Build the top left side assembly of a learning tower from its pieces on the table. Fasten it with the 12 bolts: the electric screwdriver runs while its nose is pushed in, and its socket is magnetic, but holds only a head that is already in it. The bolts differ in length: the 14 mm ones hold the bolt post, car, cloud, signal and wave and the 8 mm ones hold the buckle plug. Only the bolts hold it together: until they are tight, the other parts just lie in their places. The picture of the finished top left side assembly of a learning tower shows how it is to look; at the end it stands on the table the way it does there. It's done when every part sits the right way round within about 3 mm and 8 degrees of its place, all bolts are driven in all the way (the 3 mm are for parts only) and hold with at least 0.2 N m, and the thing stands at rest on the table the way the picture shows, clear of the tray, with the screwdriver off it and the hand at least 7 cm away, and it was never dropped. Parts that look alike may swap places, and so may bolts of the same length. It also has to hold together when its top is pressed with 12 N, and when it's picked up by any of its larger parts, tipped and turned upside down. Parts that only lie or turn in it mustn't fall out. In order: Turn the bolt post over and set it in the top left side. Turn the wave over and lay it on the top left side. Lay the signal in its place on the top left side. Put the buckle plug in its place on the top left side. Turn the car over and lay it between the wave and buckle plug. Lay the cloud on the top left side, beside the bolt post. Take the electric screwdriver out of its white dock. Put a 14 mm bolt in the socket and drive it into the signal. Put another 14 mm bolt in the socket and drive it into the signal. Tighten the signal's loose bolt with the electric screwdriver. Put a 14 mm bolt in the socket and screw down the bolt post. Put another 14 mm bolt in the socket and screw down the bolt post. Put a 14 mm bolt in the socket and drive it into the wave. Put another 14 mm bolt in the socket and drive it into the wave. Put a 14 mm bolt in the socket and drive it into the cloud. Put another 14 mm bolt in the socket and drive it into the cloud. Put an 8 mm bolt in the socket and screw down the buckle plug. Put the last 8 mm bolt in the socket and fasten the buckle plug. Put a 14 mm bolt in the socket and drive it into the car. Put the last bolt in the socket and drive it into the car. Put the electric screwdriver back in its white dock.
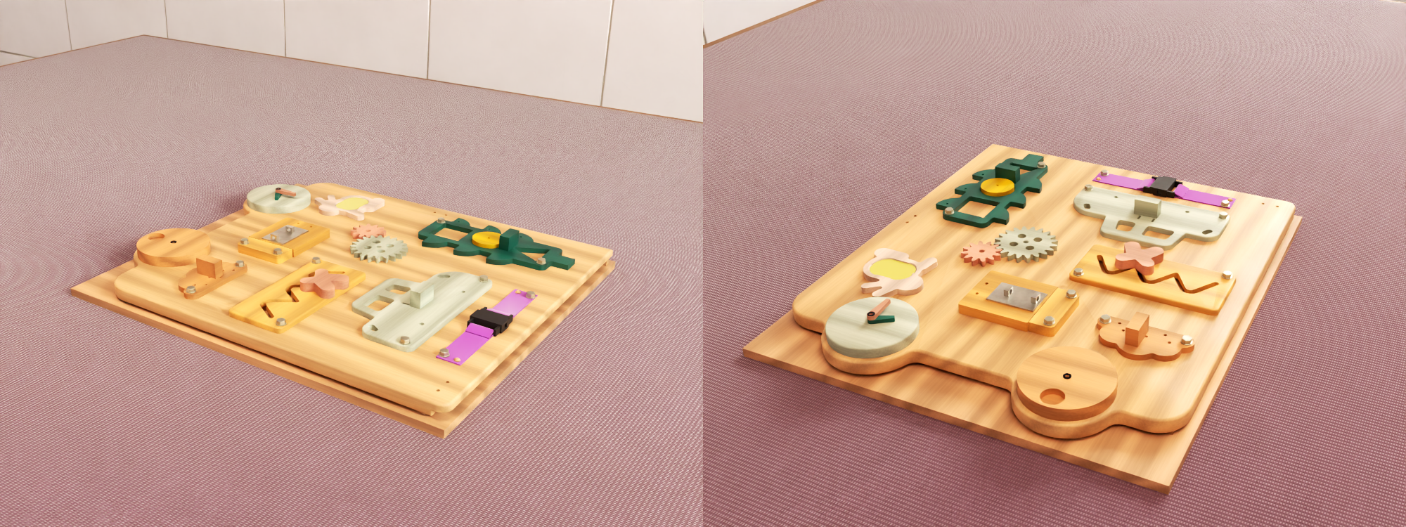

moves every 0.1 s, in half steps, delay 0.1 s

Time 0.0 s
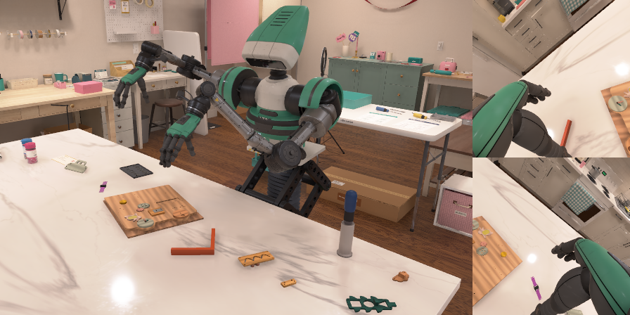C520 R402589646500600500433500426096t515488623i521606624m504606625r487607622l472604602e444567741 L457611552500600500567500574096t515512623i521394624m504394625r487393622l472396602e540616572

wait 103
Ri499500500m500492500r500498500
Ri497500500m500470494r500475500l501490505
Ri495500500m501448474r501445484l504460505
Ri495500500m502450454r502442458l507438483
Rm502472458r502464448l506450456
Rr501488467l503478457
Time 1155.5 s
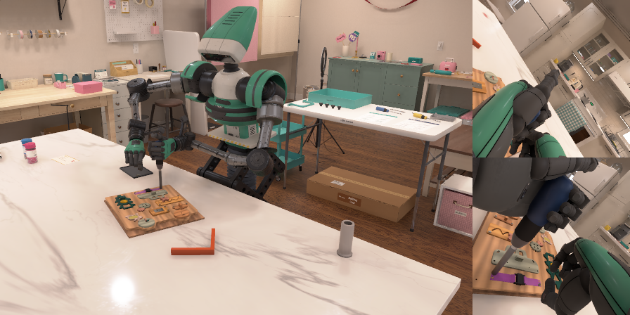C520 R405657636506594465515465408003t517534607i518560608m506543574r490540566l478539559e380597754 L410628634403494476476502597000t565405580i522463573m505463573r489470566l472461571e524645636

hold
hold
hold
hold
hold
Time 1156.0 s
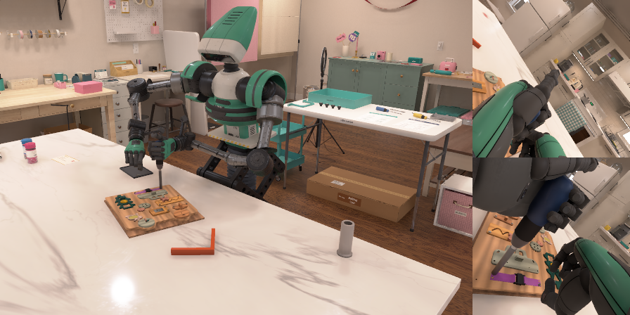C520 R405657636506594465515465408003t517534607i518560608m506543574r490540566l478539559e380597754 L410628634403494477476502597000t565405580i522463573m505463573r489470566l472461571e525645636

hold
hold
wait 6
L502510499501498502500
L501506497501496502500
L503500496499494503500
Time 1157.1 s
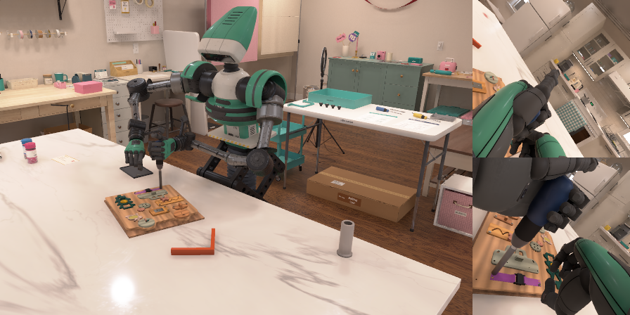C520 R405657636506594465515465408003t517534607i518560608m506543574r490540566l478539559e380597754 L410628634403494476476502597000t565405580i522463573m505463573r489470566l472461571e524645636

L503492496499492503500
L504488498501494502500
L502486499
L503484501r500498495
L501492502
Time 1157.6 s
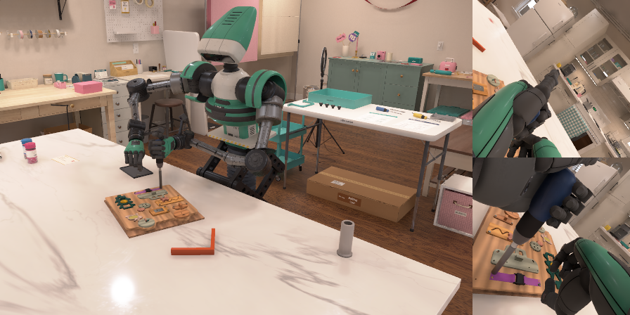C520 R405658636506594466515465408003t517534607i518560608m506543574r490540566l478539559e380597754 L410625633404493472472501596000t565405580i522463573m505464573r489470566l472461571e523646638

L500496500500498500500
hold
L500500500
L500496500
L501484502
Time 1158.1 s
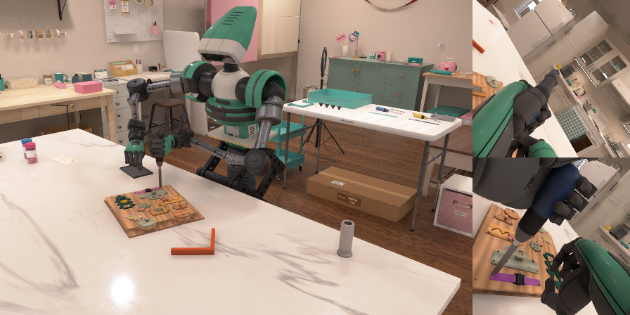C520 R405657636506594465515465408003t517534607i518560608m506543574r490540566l478539559e380597754 L410624633405492471471501596000t565405580i522463573m505464573r489470566l472461571e522646638

L501474502
L500472500
L500474500
Le496494491
hold
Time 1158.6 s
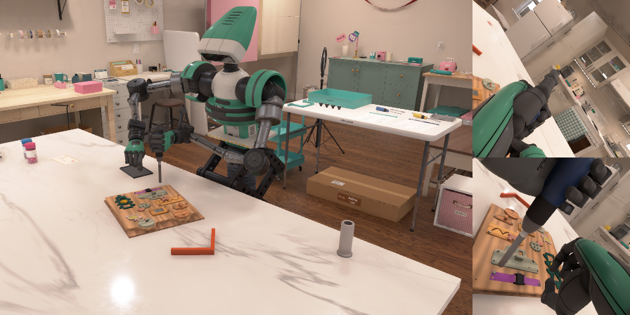C520 R405657636506594465515465408003t517534607i518560608m506543574r490540566l478539559e380597754 L410619633405492471471501596000t565405580i522463573m505464573r489470566l472461571e521645638

L501498502
hold
hold
hold
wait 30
R497498513 L505494497502502504500
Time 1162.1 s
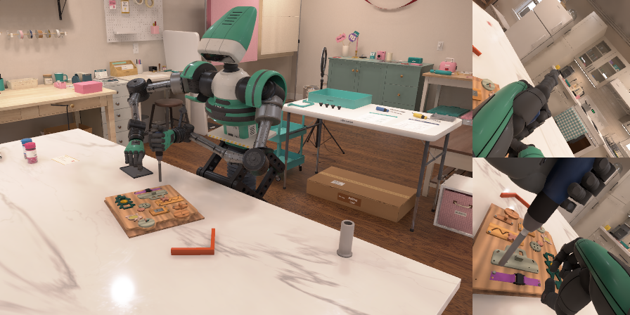C520 R405657636506594465515465408003t517534607i518560608m506543574r490540566l478539559e380597754 L410618633405492471471501596000t565405580i522463573m505464573r489470566l472461571e521645637

R494496528 L514490493504504509500
R486496554 L527482487508504516500
R479494580 L538476481512506525500
R476494592 L546474475517510534500
R477494594 L550478471519514538500
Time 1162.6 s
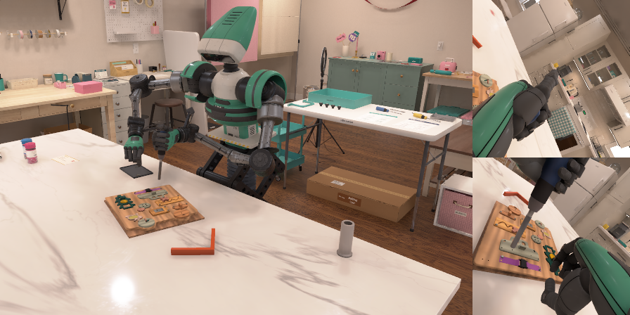C520 R401656649506594465515465408003t517534607i518560608m506543574r490540566l478539559e381594765 L417614630406479474476490596000t565405580i522463573m505464573r489470566l472461571e527645635

R482496576 L548482465519514538500e564486480
R486496554 L545486464519516538500
R492498529 L537490462520518537500
R498500510 L533496459521518534500
R501500502 L525500456523520533500e547476483
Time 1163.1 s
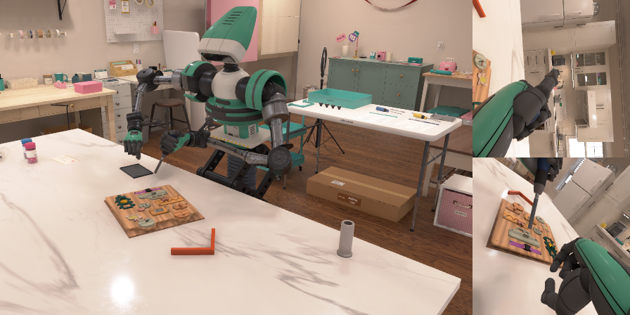C520 R397656664506594465515465408003t517534607i518560608m506543574r490540566l478539559e386590782 L429609621415450481498467594000t565405580i522463573m505464573r489470566l472461571e544641631

L520502454522522531500
L510504453524524530500m500499494
L503508452525526528500
L495510453525526523500
L488510457525524519500
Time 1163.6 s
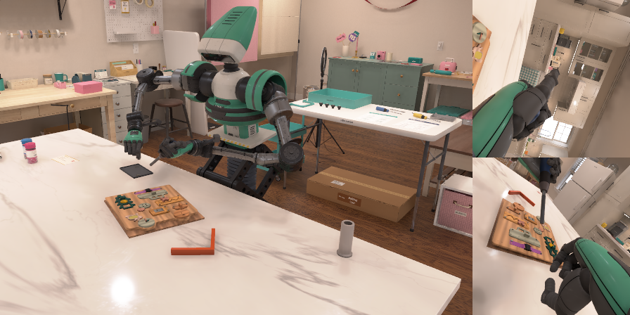C520 R397656665506594465515465408003t517534607i518560608m506543574r490540566l478539559e386590782 L433610608429431486530452583000t565405580i522463573m505464573r489470566l472461571e554636628

L487508464521520514500
L488506477514514511500
L494502487509508505500
hold
hold
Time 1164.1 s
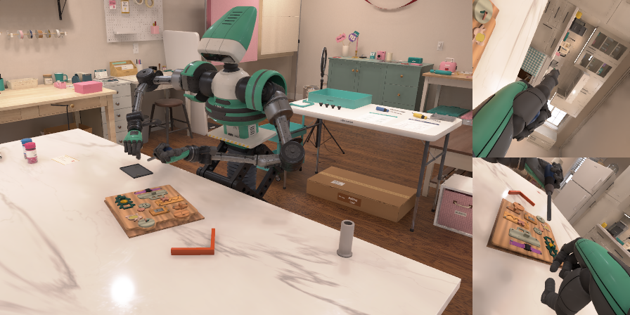C520 R397656664506594465515465408003t517534607i518560608m506543574r490540566l478539559e386590782 L430612601435426485546446570000t565405580i522463573m505464573r489470566l472461571e554635627

hold
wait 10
R500502500504498503500
R498504501504496504500
R496506502506492508500
R497508504510488511500e497510495
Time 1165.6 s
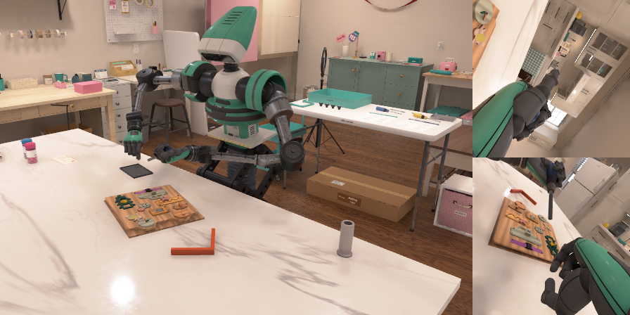C520 R397656665505594467517467407003t517534607i518560608m506543574r490540566l478539559e386590781 L430612601434426485546445570000t565405580i522463573m505464573r489470566l472461571e554634627

R496508504512486512500 Le498496496
R495510507513484513500e498516492
R495508507514482515500e498522492
R495512512516478514500e499526489
R493508512515474513500e499524489
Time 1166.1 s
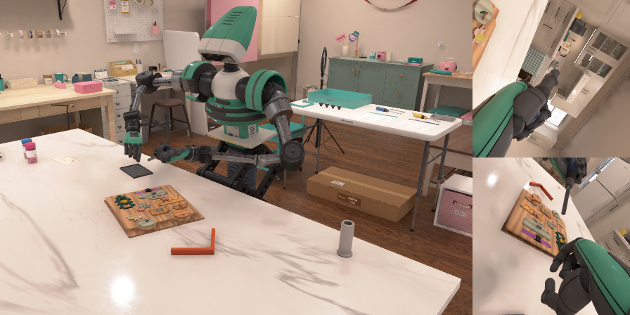C520 R395659666497598478533480408003t517534607i518560608m506543574r490540566l478539559e385593779 L430612601434426485546445570000t565405580i522463573m505464573r489470566l472461571e554634626

R493506517517472512500e500526491
R494506523516472510500e503532492
R491502527515470508500e506532495
R489502532514470506500e507534496
R489500537513468503500e509536500
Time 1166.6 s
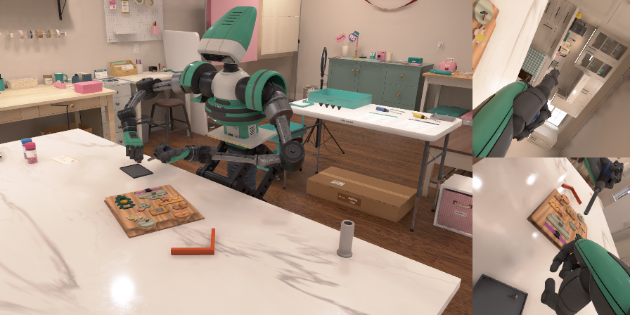C520 R393661672491599490557497418003t517534607i518560608m506543574r490540566l478539559e386601777 L430612601434426485546446570000t565405580i522463573m505464573r489470566l472461571e554634626

R487500542512468501500e513536503
R487498546510468497500e514534506
R488498553509470496500e515534508
R487498555506472495500e519534511
R486496556505474493500e520528513
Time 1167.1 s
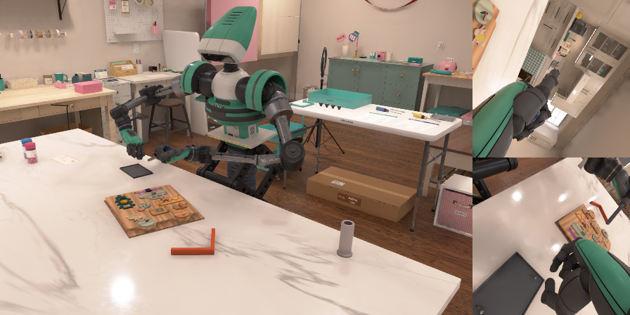C520 R389661684493600497579504438003t517534607i518560608m506543574r490540566l478539559e390610779 L430612601434426485546445570000t565405580i522463573m505464573r489470566l472461571e554634626

R486496558505476491500e520526513
R488498557503478492500e518524513
R488496553501482493500e518520513
R492496546501484493500e516516510
R494496541501488493500e512512507
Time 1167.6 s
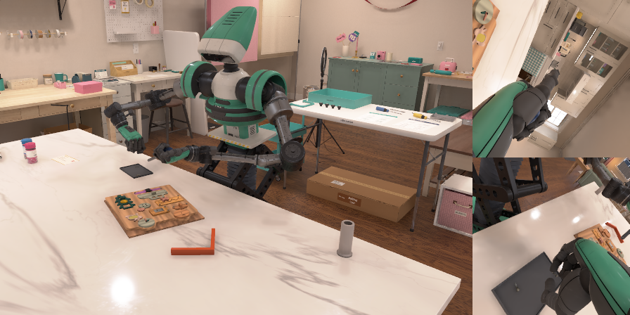C520 R386660699500600498590499457003t517534607i518560608m506543574r490540566l478539559e395616783 L430612601434426485546445570000t565405580i522463573m505464573r489470566l472461571e554634626

R495498531501490493500
R497498521e506508504
R499498512502496499500
R500500504500498500500
hold
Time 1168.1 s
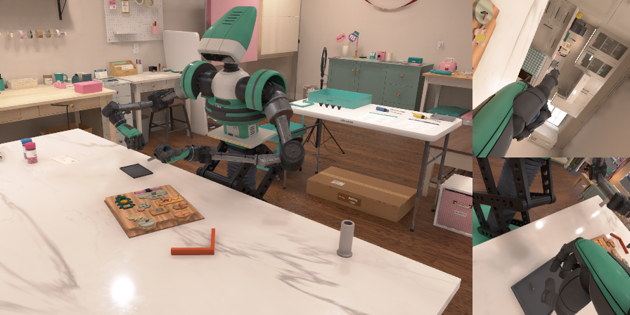C520 R385660707505600498593494464003t517534607i518560608m506543574r490540566l478539559e397618785 L430612601434426485546445570000t565405580i522463573m505464573r489470566l472461571e554634626

hold
hold
hold
R502516499
R502538499
R500552500
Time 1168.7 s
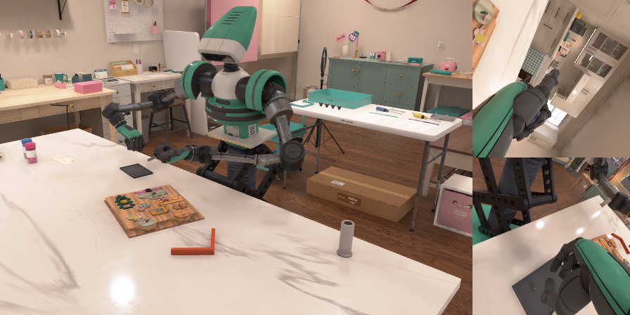C520 R385662707505600498593495464003t517534607i518560608m506543574r490540566l478539559e398619785 L430612601434426485546446570000t565405580i522463573m505464573r489470566l472461571e554634626

R501552502
R501534502
R500512500
hold
hold
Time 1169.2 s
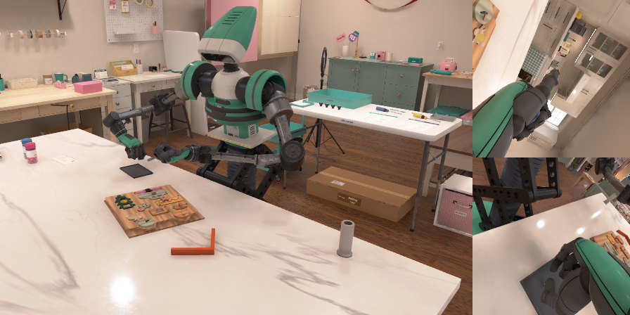C520 R385672707505600498593494464003t517534607i518560608m506543574r490540566l478539559e399622784 L430612601434426485546445570000t565405580i522463573m505464573r489470566l472461571e554634626

hold
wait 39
R501502502i500499500
R503508505t500504498i500496498m500500499r500500499l501500500
R504518509t501508496i501492496m500500497r500500497l501500498
R505528511t502515492i503486492m500500497
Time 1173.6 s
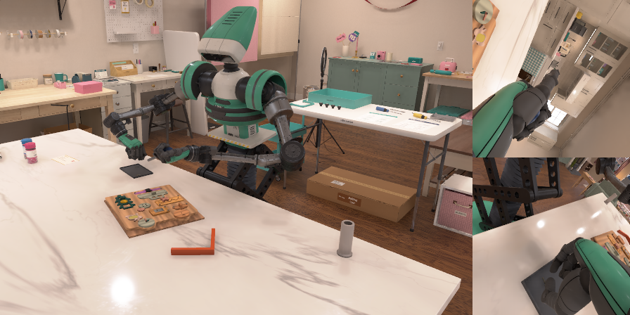C520 R385673708505600498593495464000t517536606i518558607m506543573r490540565l479539559e400622785 L430612601434426485546445570000t565405580i522463573m505464573r489470566l472461571e554634626

R504532509t502513493m500500497r500500497l501500497
R504528503t502515491i503487492m500500497r500500497
R501520497t502516490i503486492m500500497l500500498
R496510493t502517490i503485491m500500497r500500497l500500498
R495504489t503518488i504484489m500500497l500500498
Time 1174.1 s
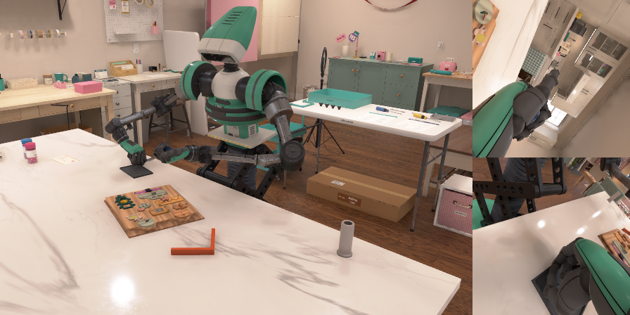C520 R386680708505600498593494464000t518542604i519552605m507543568r490540561l479539555e401624785 L430612601434426485546445570000t565405580i522463573m505464573r489470566l472461571e554634626

R496502488t503519487i504483488m500500497r500501497l500501498
R496502487m500500497l500501498
R494500487m500501498r500501498l500501498
R494498487i504482488m500501498r500501498
R496498488t503519486m500501499r500501499l500501499
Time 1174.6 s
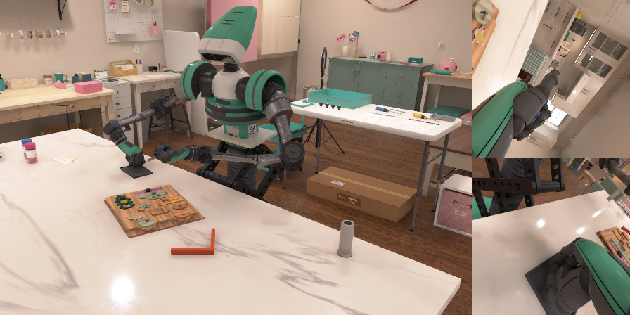C520 R384680705505600498593495464000t518542605i519552606m507544564r490541557l479541552e400626781 L430612601434426485546445570000t565405580i522463573m505464573r489470566l472461571e554634626

R497494490t503518487i504483488
R497486495t501512492i502490493m500500502r500500503l500500502
R498476496t500501498i500501499m500499507r500499504l501498506
R499468498t500494501i499507501m500499510r500499507l501498507
R500466500t500495501i499506501m500498505
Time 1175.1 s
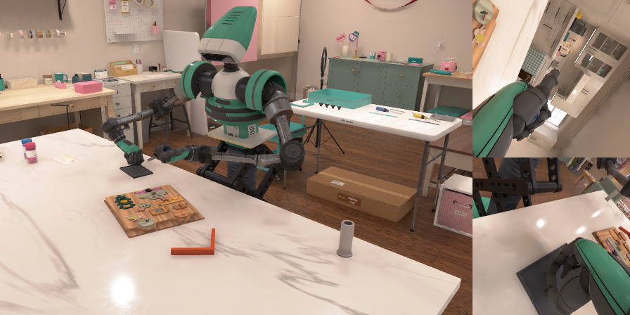C520 R383677703505600498593495464000t518541605i519553606m507544568r490541560l479540555e399626779 L430612601434426485546445570000t565405580i522463573m505464573r489470566l472461571e554634626

R500472500t500493501i499506501m500499503r500500504
R499482498m500500502l500500502
Rr500500502l500500501
hold
Rm499501501
R501498502
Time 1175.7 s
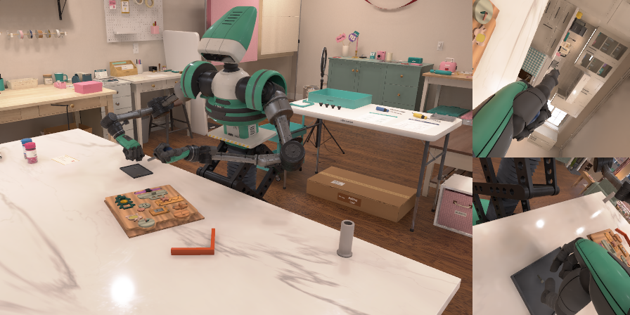C520 R383672703505600498593495464003t518534606i518560608m507543574r490540566l479539560e398625780 L430612601434426485546445570000t565405580i522463573m505464573r489470566l472461571e554634626

hold
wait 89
R500496500500502500500
R499490498500506500500
R497484495500516500500
R494484492500530500500
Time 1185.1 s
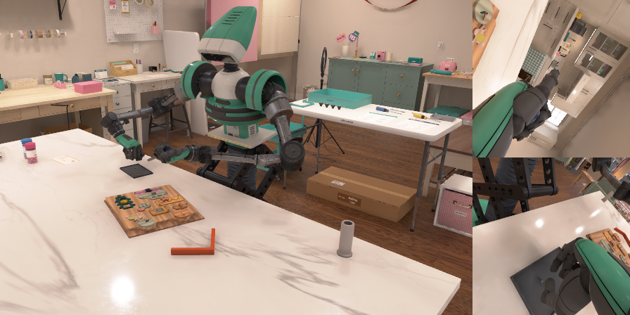C520 R383671703505600498593495462003t518534606i518560608m506544574r490540566l479539560e398624780 L430612601434426485546445570000t565405580i522463573m505464573r489470566l472461571e554634626

R490486489500544500500
R487490487500554500500
R486494485500558500500
R486494485500560500500
R486494485498560501500
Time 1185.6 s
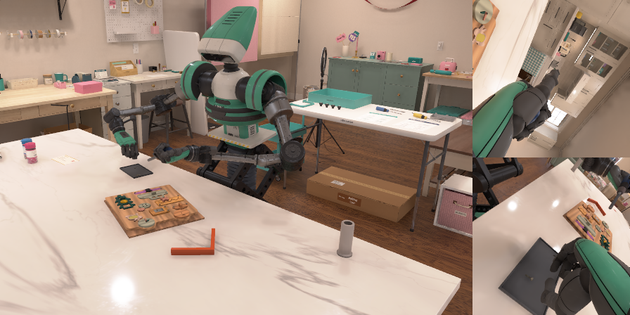C520 R380668699504600497569495428003t518534606i518560608m506544574r490540566l479539560e401623787 L430612601434426485546446570000t565405580i522463573m505464573r489470566l472461571e554634626

R486494485498560501500
R486496485500560500500
R486496485500560500500
R486494485498560501500
R486494485498560501500
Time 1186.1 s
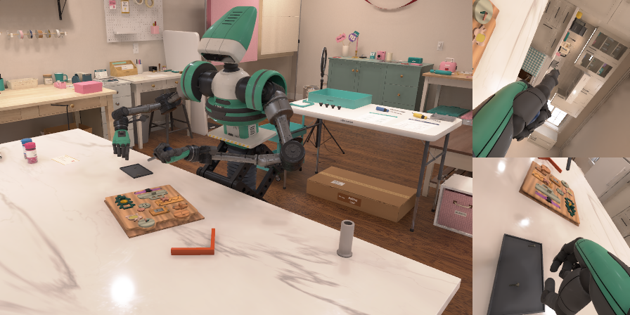C520 R376666695502600495520495402003t518534606i518560608m506544574r490540566l479539560e407622794 L430612601434426485546446570000t565405580i522463573m505464573r489470566l472461571e554634626

R489496487501560502500
R494498492501560502500
R502502499500560500500
R509504509500560500500
R515508517500560500500
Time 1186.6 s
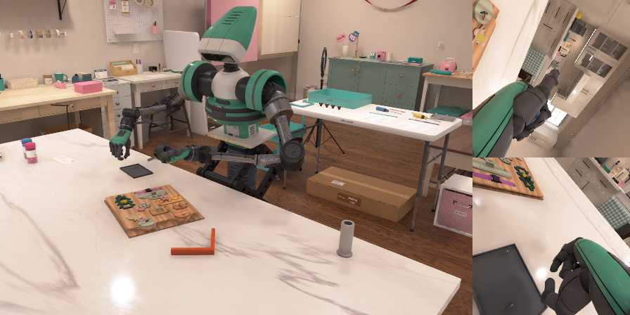C520 R373666692499600495464495407003t518534606i518560608m506544574r490540566l479539560e412626796 L430612601434426485546446570000t565405580i522463573m505464573r489470566l472461571e554634626

R519508520501560502500
R519510520501560502500
R519510520502560499500
R519510520502560499500
R519510520502560499500
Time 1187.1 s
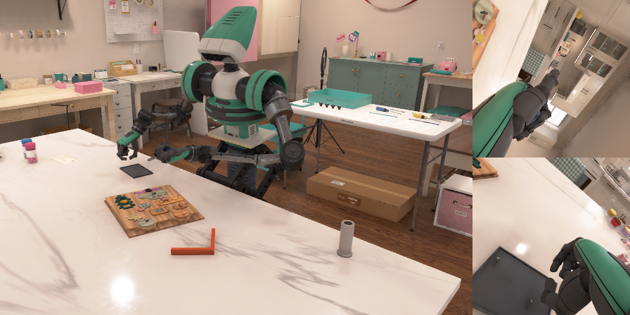C520 R377668697496600496420494440003t518534606i518560608m506544574r490540566l479539560e425638794 L430612601434426485546446570000t565405580i522463573m505464573r489470566l472461571e554634626

R521512521502560499500
R521512521502560499500
R521510519502560499500
R520510517504556498500
R516510514504548498500
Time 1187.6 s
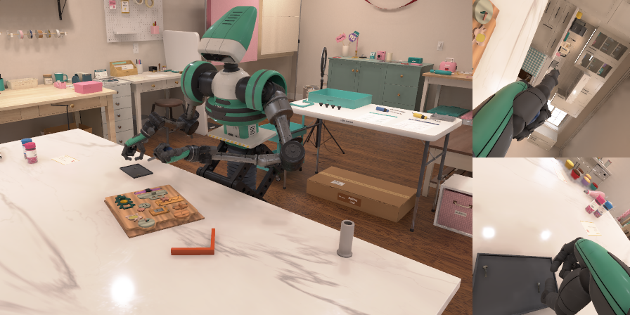C520 R382671703495600497400495492003t518534606i518560608m506544574r490540566l479539560e436648784 L430612601434426485546446570000t565405580i522463573m505464573r489470566l472461571e554634626

R512508512502536499500
R508504507502522499500
R504502503502510499500
hold
hold
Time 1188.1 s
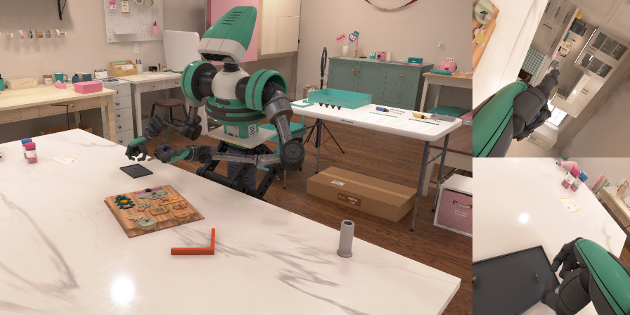C520 R385672705495600500402495521003t518534606i518560608m506544574r490540566l479539560e440652776 L430612601434426485546445570000t565405580i522463573m505464573r489470566l472461571e554634626

hold
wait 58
R502504499500502500500
R501510497500504500500
R499516494500506500500
R498522492502508499500
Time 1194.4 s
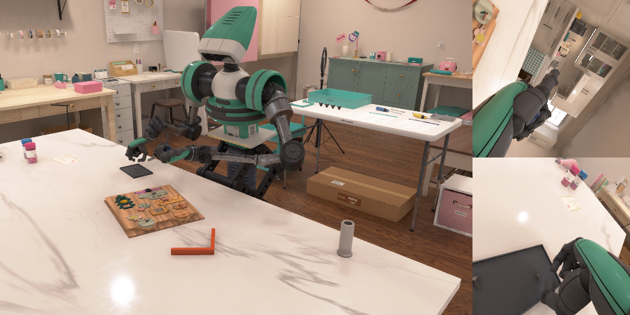C520 R385673705495600500403495522003t518534606i518560608m506544574r490540566l479539560e440653776 L430612601434426485546446570000t565405580i522463573m505464573r489470566l472461571e554634626

R499522494
R498520496500504500500
R499516498
R500512500
R501508502
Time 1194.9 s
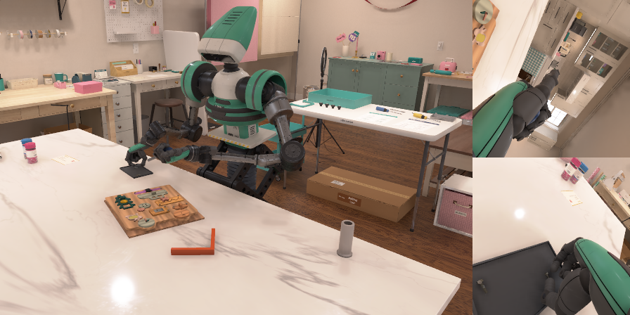C520 R384679704496600501404495527003t518534606i518560608m506544574r490540566l479539560e441654773 L430612601434426485546445570000t565405580i522463573m505464573r489470566l472461571e554634626

R500506500
hold
R500500500
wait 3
R501500502
R501504502
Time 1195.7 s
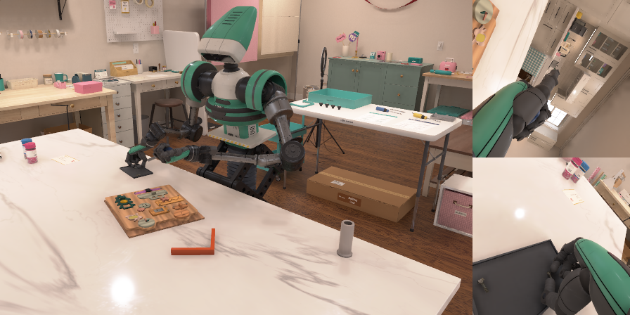C520 R384680704496600501404495527003t518534606i518560608m506544574r490540566l479539560e442653774 L430612601434426485546445570000t565405580i522463573m505464573r489470566l472461571e554634626

R500506500
R500506500t500501500i500499500
R500506500t500505500i500495500
Rt500504501
Ri500496501
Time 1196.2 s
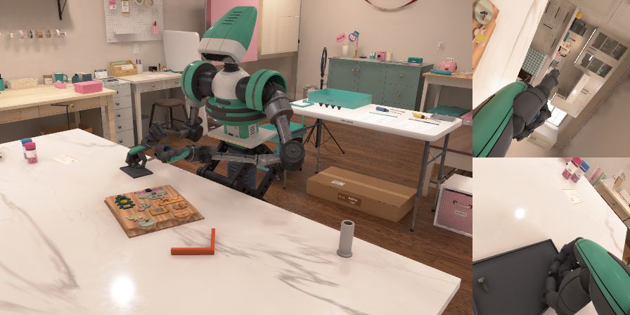C520 R384681704495600501404495527000t518536605i518557607m506544574r490540566l479539560e442653774 L431612601434426485546446570000t565405580i522463573m505464573r489470566l472461571e554634626

Rt500501501i500496501
Ri500496501
Rt500502500i501496500
Rt500503500
Rt500499500i500499500
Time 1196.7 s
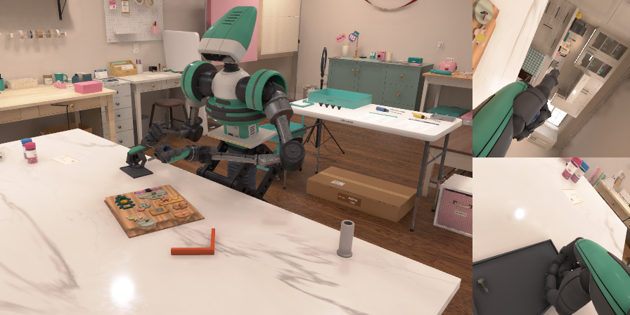C520 R384681704495600501404495527000t518539606i519553608m506544574r490540566l479539560e442653774 L430612601434426485546446570000t565405580i522463573m505464573r489470566l472461571e554634626

Rt500501499i500498499m500500499r500500499l500500499
Rt500502499i500497499m500500497r500500497l500500497
hold
Rm500500497r500500497l501500497
Rm500500497r500500497e564518466
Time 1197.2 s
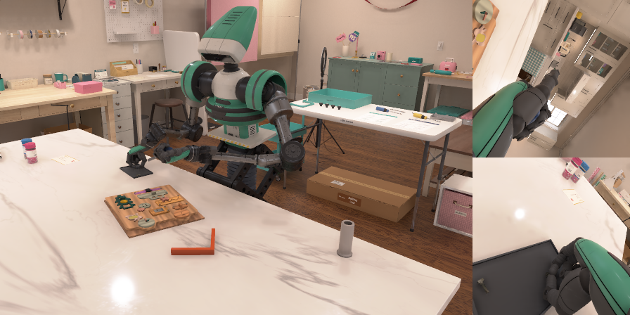C520 R384681704495600501404495527000t517539606i519552607m506544571r490540563l479539557e442653774 L430612601434426485546446570000t565405580i522463573m505464573r489470566l472461571e554634626

Rm500500497r500500497l500500498
Rm500500497r500500497l500501498
Rm500500497r500501498
R501504502t501502499l500501499
Rr499501499l500501499
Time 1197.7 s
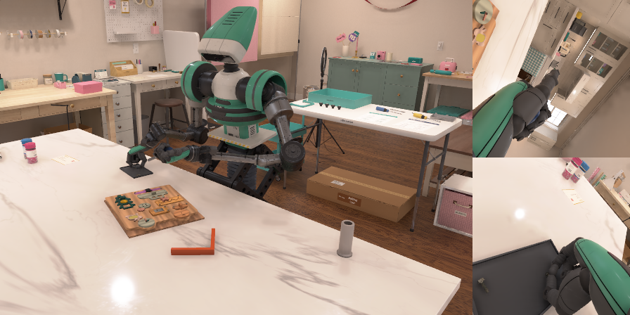C520 R384681704495600501404495527000t517539606i519552607m506544567r490541559l479540554e450656770 L430612601434426485546446570000t565405580i522463573m505464573r489470566l472461571e554634626

R503502501
hold
R501498502t500503499m500501499r500501499
R500494500
R500486500
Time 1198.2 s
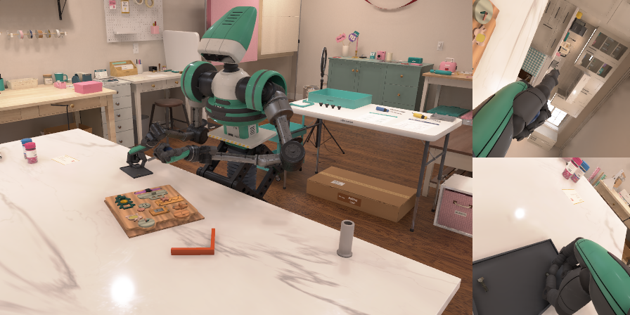C520 R384680704496600501404495527000t518539606i519552608m506545565r490542558l479541553e450656770 L430612601434426485546446570000t565405580i522463573m505464573r489470566l472461571e554634626

R500480500i501497498
R500476500
R500474500
R500478500
R500486500
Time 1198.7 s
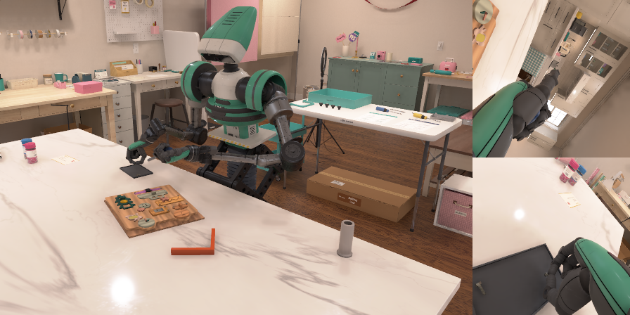C520 R384675704496600501404495527000t518539606i520552608m506545565r490542558l479541553e449656768 L430612601434426485546446570000t565405580i522463573m505464573r489470566l472461571e554634626

hold
R501498502
hold
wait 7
Rt501503499
R500498500
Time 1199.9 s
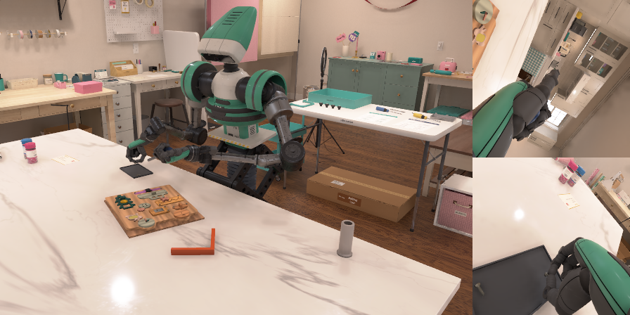C520 R384674704496600501404495527000t518539606i520552608m506545565r490542558l479541553e448656768 L430612601434426485546446570000t565405580i522463573m505464573r489470566l472461571e554634626

hold
hold
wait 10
R502498495497498499500
R505496487493492499500
R507492474486486498500
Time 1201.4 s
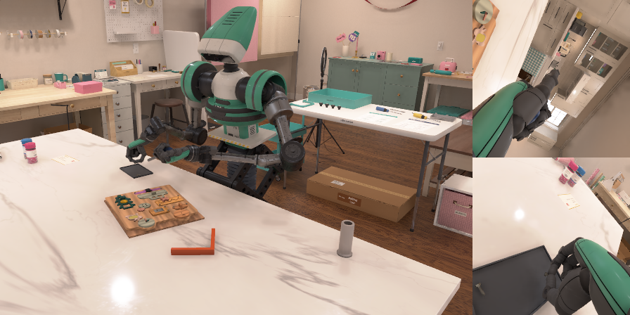C520 R384673703496600500404496526000t518539606i520552608m506545565r490542558l479541553e448656767 L430612601434426485546446570000t565405580i522463573m505464573r489470566l472461571e554634626

R509490464481480498500
R513488458478474495500
R514488455476472496500
R514488453473472495500
R514488453473472495500
